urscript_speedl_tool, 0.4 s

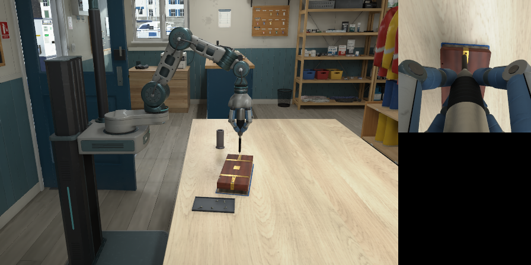R 180 437 1466, 0 100 -5, 59 -4 -80, 24, tips 0 -27 155, 28 0 156, 0 16 156, -15 0 156. Base. Camera 1374, 0 30 95, 100 1 0

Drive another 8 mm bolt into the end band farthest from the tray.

speedl(in_tool([0.006, 0.001, 0.013, 0.00, 0.00, 0.00]), a=5)
rq_move(241)
set_thumb([0.000, 0.000, 0.000])
set_index([0.000, 0.000, 0.000])
set_middle([0.000, 0.000, 0.000])
set_ring([0.000, 0.000, 0.000])
set_base([0.000, 0.000, 0.000])
